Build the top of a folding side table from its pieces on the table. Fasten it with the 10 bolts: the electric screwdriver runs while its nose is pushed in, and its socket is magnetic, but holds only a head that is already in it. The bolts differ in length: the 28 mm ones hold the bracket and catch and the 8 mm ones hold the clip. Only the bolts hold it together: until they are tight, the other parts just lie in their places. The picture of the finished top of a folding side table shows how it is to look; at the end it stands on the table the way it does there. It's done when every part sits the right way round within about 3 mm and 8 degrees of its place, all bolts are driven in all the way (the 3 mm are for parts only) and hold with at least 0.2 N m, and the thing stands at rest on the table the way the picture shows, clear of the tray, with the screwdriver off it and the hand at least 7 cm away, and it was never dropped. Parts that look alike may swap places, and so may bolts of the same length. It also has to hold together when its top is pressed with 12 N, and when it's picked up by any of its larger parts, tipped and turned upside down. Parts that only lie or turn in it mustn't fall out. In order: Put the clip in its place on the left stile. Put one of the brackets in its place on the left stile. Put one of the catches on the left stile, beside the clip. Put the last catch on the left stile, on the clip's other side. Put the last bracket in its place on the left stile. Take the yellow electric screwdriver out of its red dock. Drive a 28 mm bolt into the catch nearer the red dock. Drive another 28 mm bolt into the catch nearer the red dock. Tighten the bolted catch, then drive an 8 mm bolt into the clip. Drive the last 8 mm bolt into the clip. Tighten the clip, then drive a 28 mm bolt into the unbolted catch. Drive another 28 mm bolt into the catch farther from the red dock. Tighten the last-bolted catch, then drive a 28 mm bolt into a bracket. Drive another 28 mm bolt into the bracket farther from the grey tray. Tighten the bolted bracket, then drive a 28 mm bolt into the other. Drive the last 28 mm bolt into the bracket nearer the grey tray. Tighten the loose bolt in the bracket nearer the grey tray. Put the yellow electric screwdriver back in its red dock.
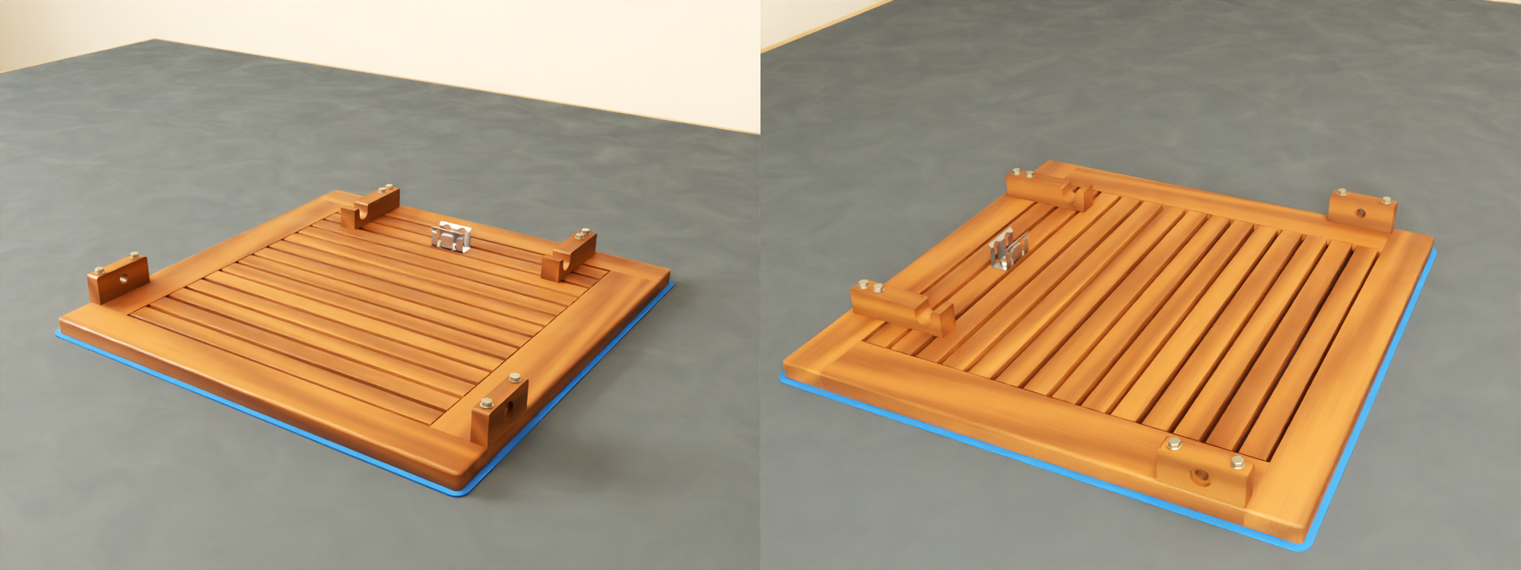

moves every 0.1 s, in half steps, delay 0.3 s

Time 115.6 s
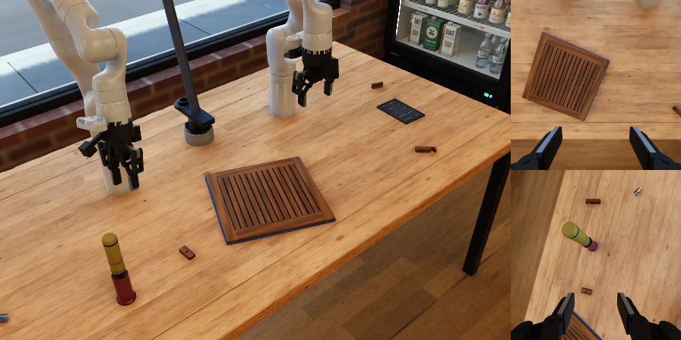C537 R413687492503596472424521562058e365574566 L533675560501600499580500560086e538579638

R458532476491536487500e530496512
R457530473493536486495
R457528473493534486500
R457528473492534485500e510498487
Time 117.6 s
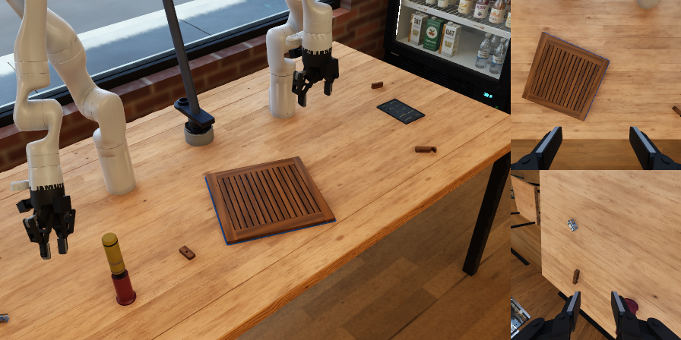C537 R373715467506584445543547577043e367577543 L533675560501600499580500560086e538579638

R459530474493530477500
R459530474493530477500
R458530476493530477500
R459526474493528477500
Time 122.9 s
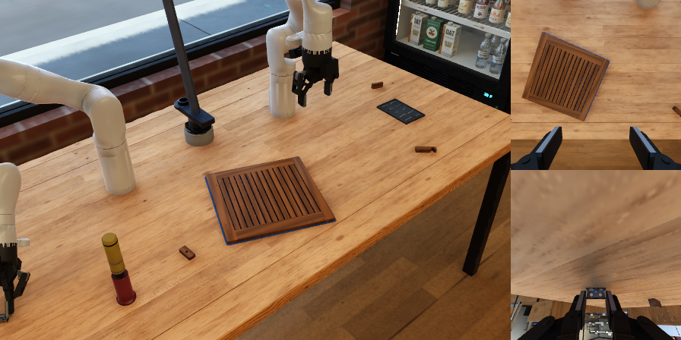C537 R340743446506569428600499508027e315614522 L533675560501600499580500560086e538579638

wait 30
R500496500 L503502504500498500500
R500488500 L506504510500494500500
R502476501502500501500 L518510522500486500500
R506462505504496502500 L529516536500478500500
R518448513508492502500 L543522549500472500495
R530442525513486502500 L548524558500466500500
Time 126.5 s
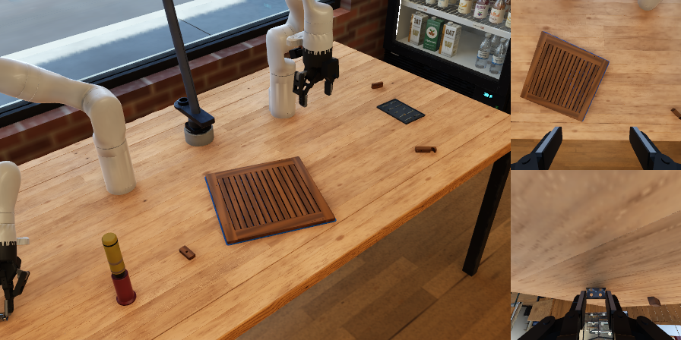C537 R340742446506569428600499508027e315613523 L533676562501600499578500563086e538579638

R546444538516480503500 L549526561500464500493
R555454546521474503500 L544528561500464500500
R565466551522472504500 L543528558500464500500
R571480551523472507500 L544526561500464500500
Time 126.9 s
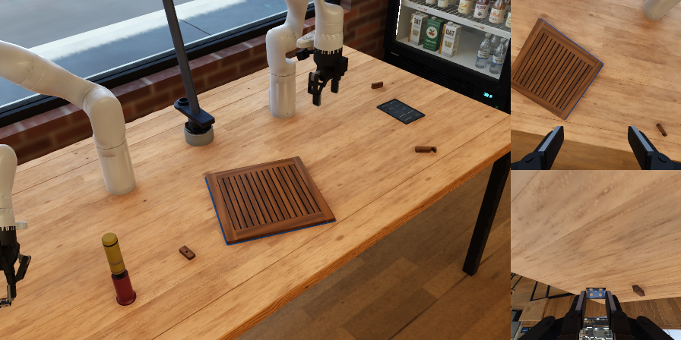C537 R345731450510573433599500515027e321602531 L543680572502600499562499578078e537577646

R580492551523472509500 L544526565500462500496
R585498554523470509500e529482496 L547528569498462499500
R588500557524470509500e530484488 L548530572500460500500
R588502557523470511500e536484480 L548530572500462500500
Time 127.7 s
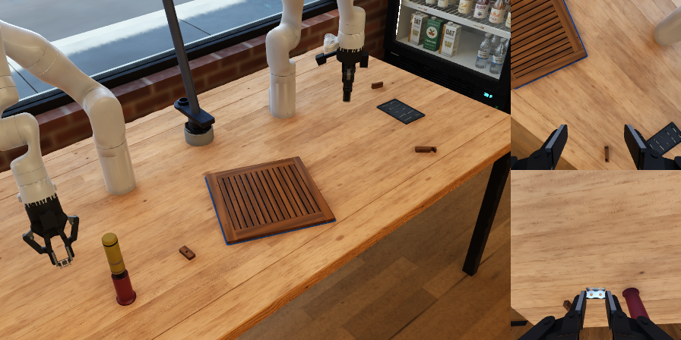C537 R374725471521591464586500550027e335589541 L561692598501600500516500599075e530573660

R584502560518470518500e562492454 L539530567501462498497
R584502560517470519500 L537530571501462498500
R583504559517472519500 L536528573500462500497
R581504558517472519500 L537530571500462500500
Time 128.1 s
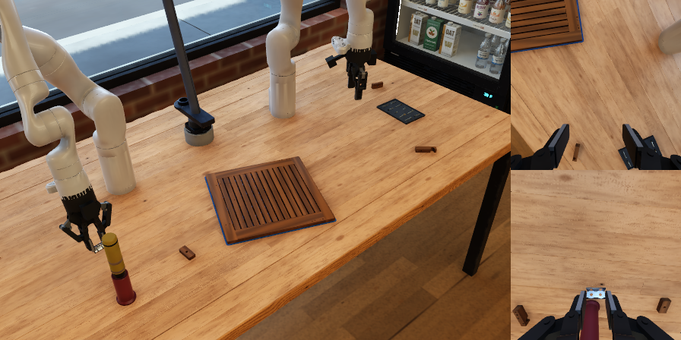C537 R394726485515597483572501570027e347586533 L571699613501600500485500599067e529573663

R578502555515470520500 L537530571500462500500
R581498554514470522500 L535532570500462500500
R582496555512470521500 L535532570501462498497
R581496558511472523500e599526445 L534532569501462498500
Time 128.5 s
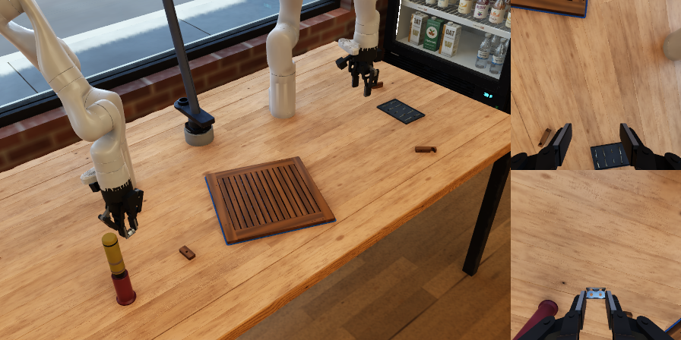C537 R409726496505600496558501582027e363585523 L578705626501600500462500592065e530573664

R580500560509472522500 L531532570501462498500
R583502564509470524500 L531534570500462500500
R583504564507470523500 L530534572500462500500
R583502564506472525500e639548478 L529528574501462498500
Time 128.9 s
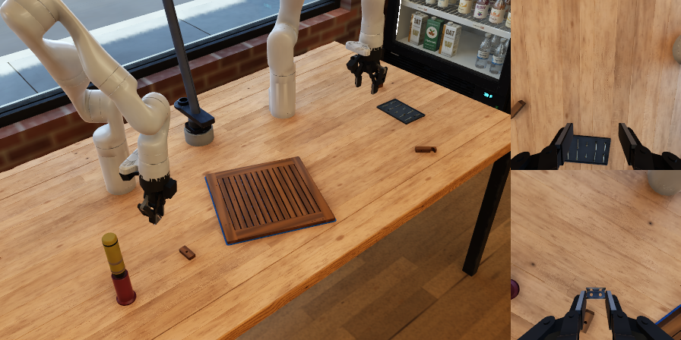C537 R428726509487599505537501593027e382588512 L586712643501600501435500576062e535574665

R583500559504472524500 L528524575501462498500
R582502555503470526500 L529526574500462500500
R581506549501470525500e641566512 L529530574500462500500
R580510551500472524500 L528534575500462500500
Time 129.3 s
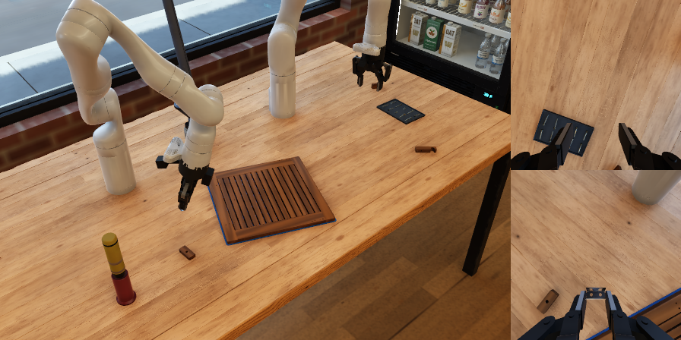C537 R445726522469595505517501599027e409597505 L592719658501600501417500555062e543576666

R578514550498472523500 L530532576500462500500
R577524548498470523500 L531528579501462498500
R569534542496472522500 L532524582503462499500
R558544536495478520500e603586553 L532524582500460500500
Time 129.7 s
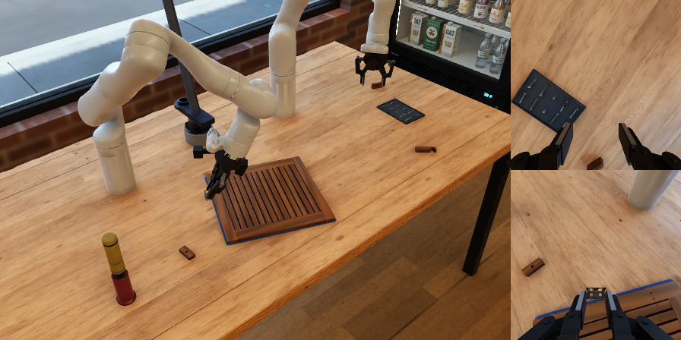C537 R460727532454589499498501600027e438610507 L597724672500600501406500534062e553579669

R543546527496482514500 L530526581500460500500
R526538515498488508500 L525530578500462500500
R513526506 L521532572501464498500
R506516501 L517532566501466498500
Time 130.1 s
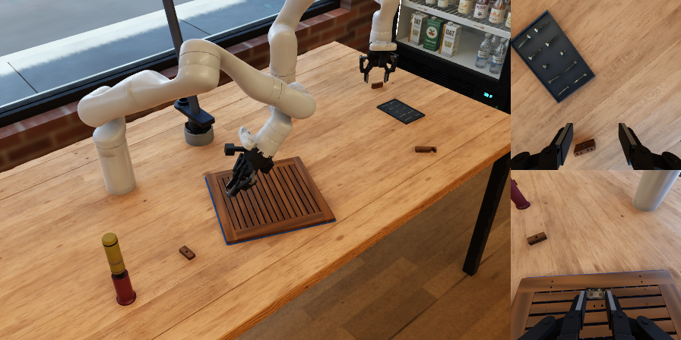C537 R475734542441579486478501598027e463626518 L604730691500600501400500502062e563583675

R502510501 L514528553500472500500
R500506500 L509522537500480500500
R500502500500500500500 L506514520501488498500
hold
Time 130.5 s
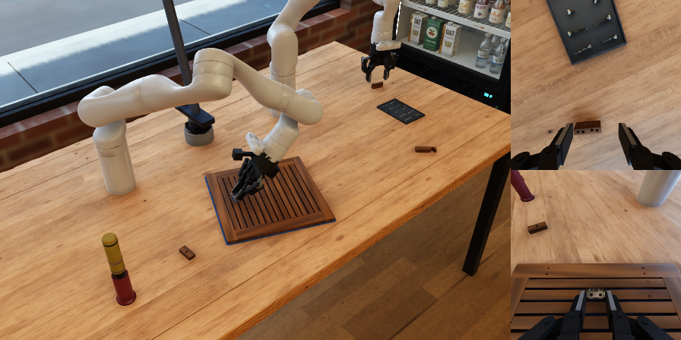C537 R477739543440578484474501597027e469634522 L609737706500600502403500476062e572589683

hold
hold
L500498500
hold
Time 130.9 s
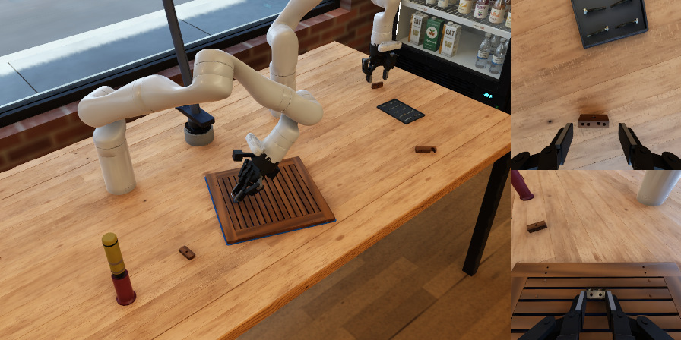C537 R477740543440578484474501597027e470634522 L609740710500600501405500469062e575592686

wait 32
L503504499
R500502500 L504508500
R500506500 L504514500
R500508500 L504518502
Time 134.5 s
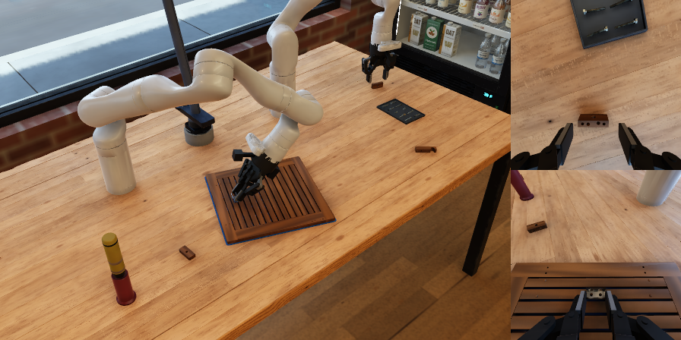C537 R477740543440578484474501597027e470634522 L609739710500600502405501469062e575592686

R498506499 L504520502499500502500
L504520502
L504514502
L502508501
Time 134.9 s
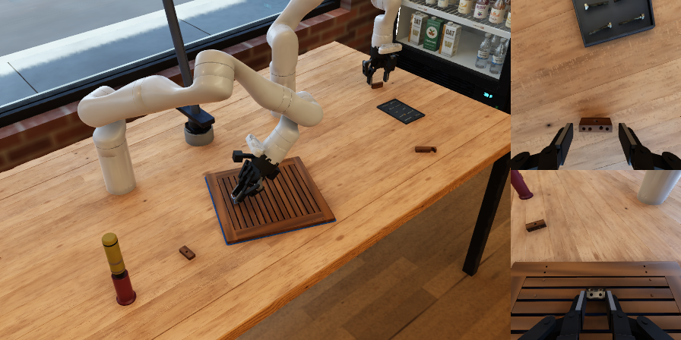C537 R477741543440578484474501597027e470635522 L610743710500600502405500469062e577594687

hold
hold
L500500500500500500460
L500500500500500500460
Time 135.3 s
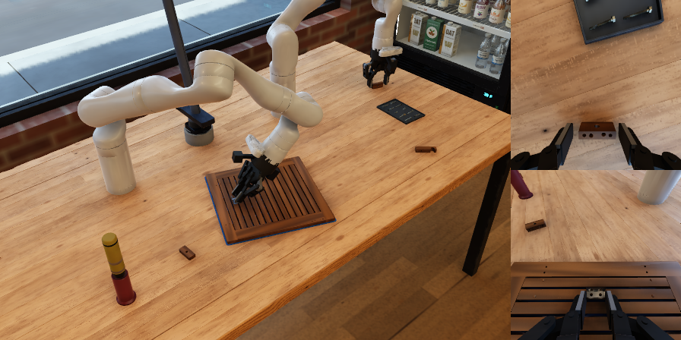C537 R477741543440578484474501597027e470635522 L611745711499600501405500469062e580596688

L500500500500500500460
L500500500500500500490
L500500500500500500490
L500500500500500500490
hold
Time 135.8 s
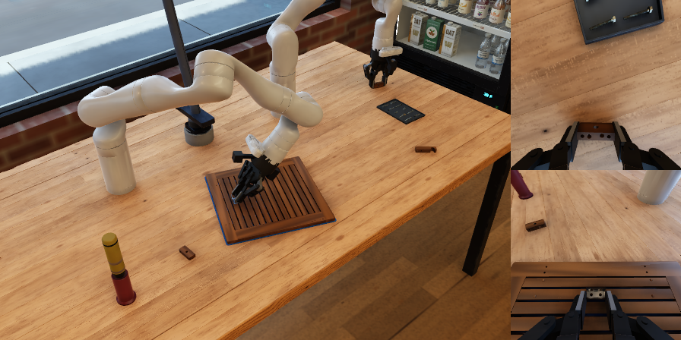C537 R477741543440578484474501597027e470635522 L611745711499600501405500469045e580596688

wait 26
R503500499
hold
R502500501
hold
hold
hold
hold
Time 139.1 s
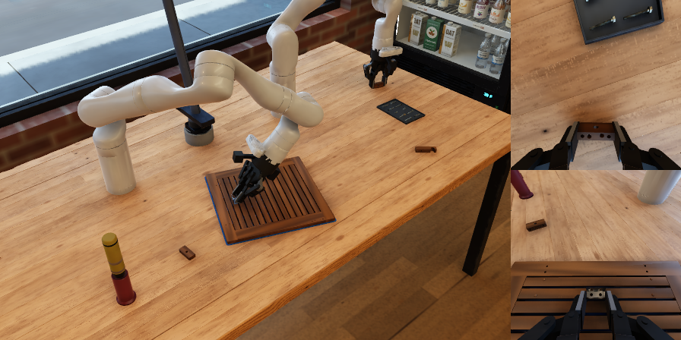C537 R478741543440578484474501597027e470635522 L611745711499600501405500469045e580596688

hold
hold
hold
hold
hold
hold
hold
hold
hold
hold
hold
hold
hold
hold
hold
hold
hold
R500498500
R500500500
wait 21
R497500501
hold
R498500499
R498500499
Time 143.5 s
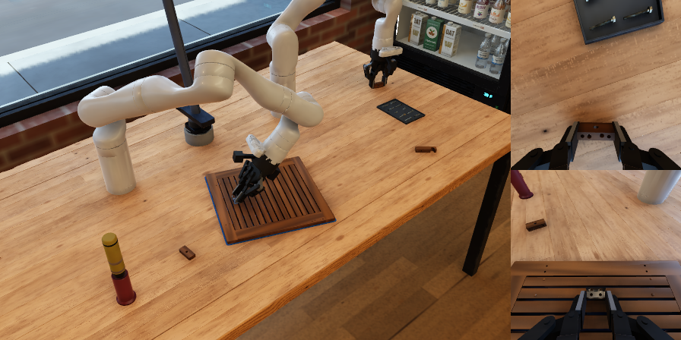C537 R478741543440578484474501597027e470635522 L611745711499600501405500469045e580596688

R498500499
hold
hold
hold
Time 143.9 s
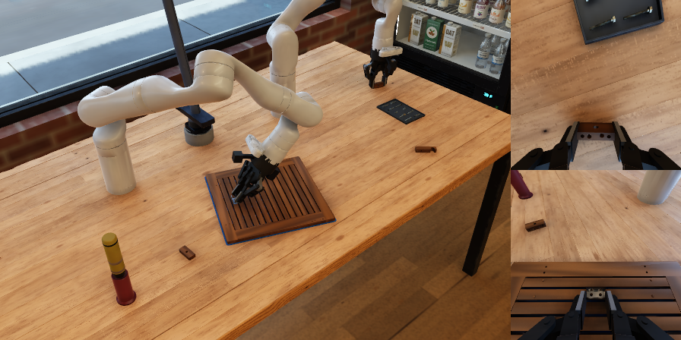C537 R477741543440578484474501597027e470635522 L611745711499600501405500469045e580596688

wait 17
R501498498
R503498499
R503500499
R502502501
hold
hold
hold
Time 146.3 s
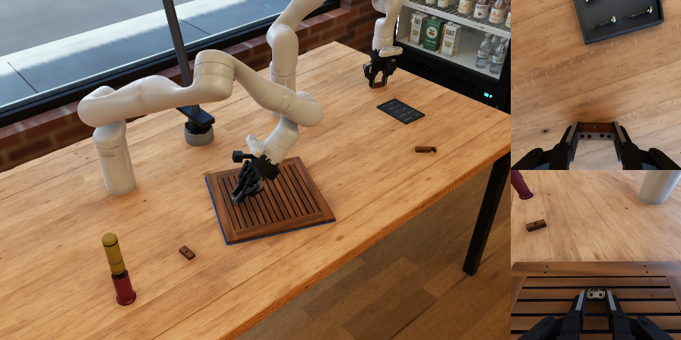C537 R478741543440578484475501597027e470634522 L611745711499600501405500469045e580596688

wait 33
R500500500500500500516
hold
hold
hold
hold
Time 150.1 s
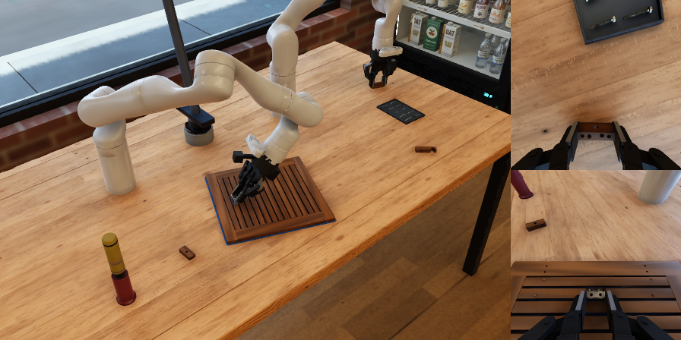C537 R478741543440578484474501597027e470635522 L611745711499600501405500469045e580596688

R500496500 L500496500
R500490500 L500490500
R500480500 L502476501
R499468502 L503464499
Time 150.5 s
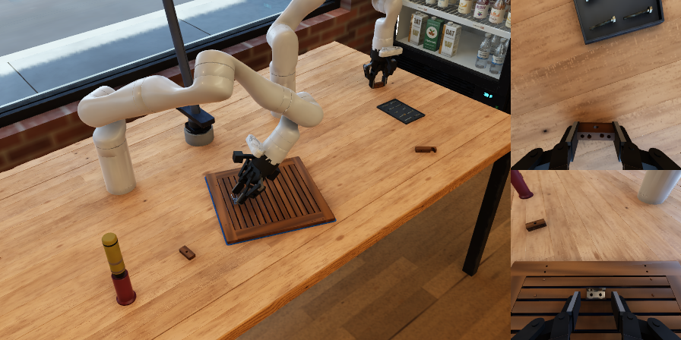C537 R478741543440578484474501597043e470635522 L611745710499600501405500469045e580596688

R501458503498502499500 L502450492499502502500
R501454503497506496503 L500440482497506505500e470474470
R502456501497514492503 L495436464493510510500
R503464499494520488503e468462487 L490436447489514515500
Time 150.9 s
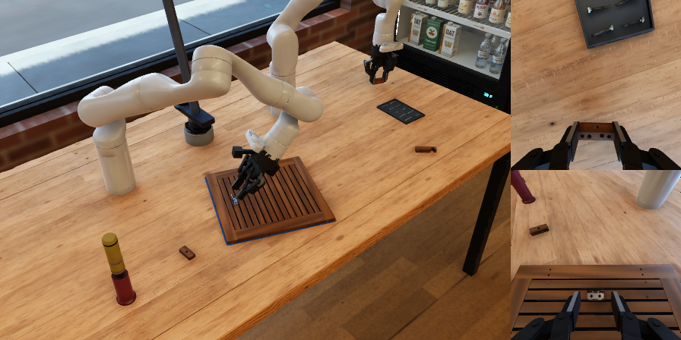C537 R477736544440578484475501597043e469632523 L611739710499600501405500469045e577593687

R504470500492526485496 L483448428484518519500
R504474500491530482494 L482462416482520518500
R505476498490532480500 L478478407480520519500
R503478499492534480504 L475486399480518519500
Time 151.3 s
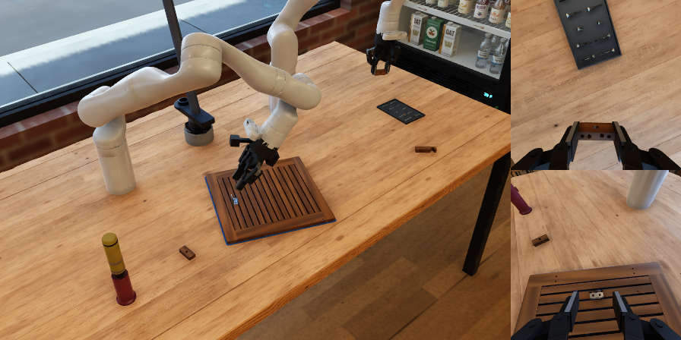C537 R478728544443581487485506599047e464624522 L610726702492600496403492477045e570588681

R504476502492534480500 L470490399480518519500
R504476502493534481500 L466490400479520517500
R505476503495534482500 L463488405477518516500
R504476500497536483500e451464490 L461488404477518516500
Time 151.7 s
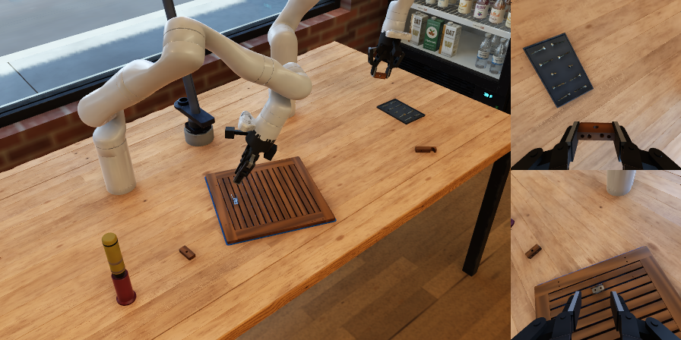C537 R479723544452587492507512599041e455614521 L606722685480597486403479491045e570587678

R504474502497536483503 L463484405477518516500
R503474504497534483503 L461478404475518515500
R503476504499536484495 L460476408475516515500
R504478502500536487500 L459474405475514515500e511508485
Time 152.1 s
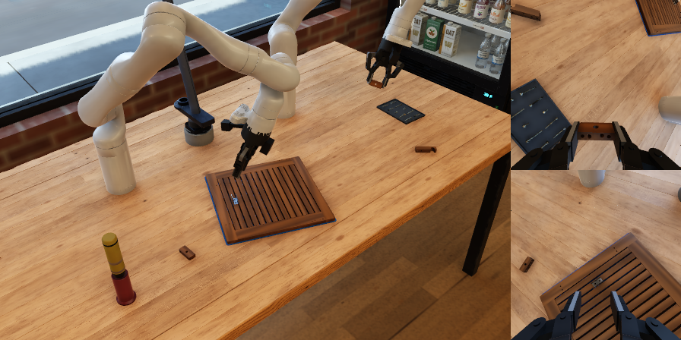C537 R480718544464593500537514592044e446606520 L597719662465590475406467510045e572589676

R504478500500536487500 L454470405473514514500
R505476504502536487500 L449466412474516512500
R502476501503538488500 L446464414474514512500
R502476501503538488500 L447464415472514511500
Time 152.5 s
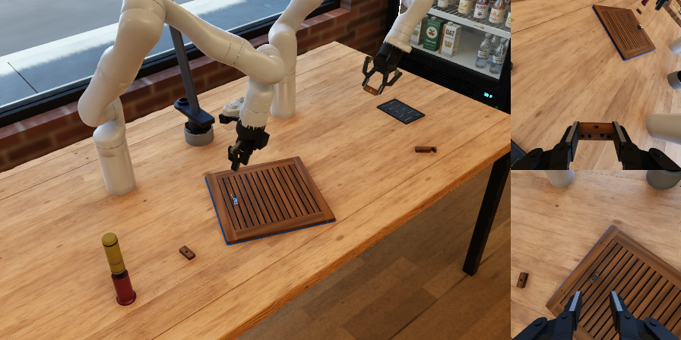C537 R481713544475597507560510579038e435598521 L589714642453581465412460527045e574590673

R504476500505538489500 L447464415472512511500
R506476501505538489503e453480502 L445468416472512511500
R505476498507538490500 L440468416471512510500
R504476502509536491500 L441466419471510510500
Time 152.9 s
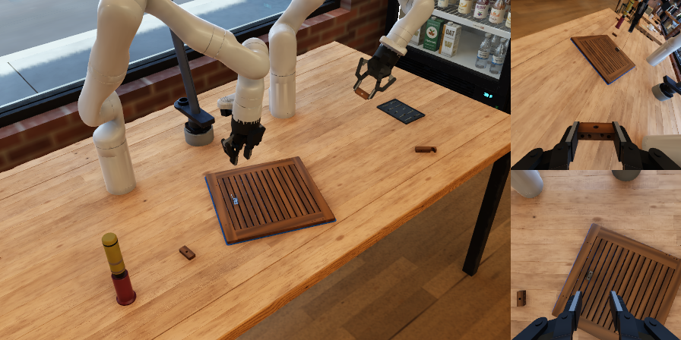C537 R482708544486598513580503560038e426591523 L578706624442569457419460544045e575590671

R502476501511536492500 L440468421471510510500
R503476499511536492494 L439472424471508510500
R503476499511538492500 L436474425471508510500
R504476502512538493500 L435470427471506510500
